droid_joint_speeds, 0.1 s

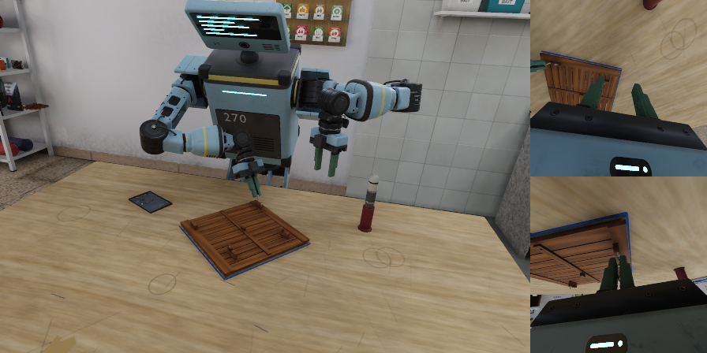R joints 90 8 -107 126 -155 79 -106, 293 97 67, 37 44 -82, -78 63 -2, 6. L joints 136 72 -106 123 -82 90 -170, 401 339 244, 1 0 -100, 65 76 0, 50. Torso joints 431. Base. Camera 1386 384 646, -89 -21 -41, -25 97 4

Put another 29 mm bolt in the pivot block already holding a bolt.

[-0.04, 0.00, -0.04, -0.04, -0.06, -0.03, 0.01, 1.00, 0.00, 0.00, 0.00, 0.00, 0.00, 0.00, 0.00, 0.55, 0.000, 0.000, 0.000, 0.00]
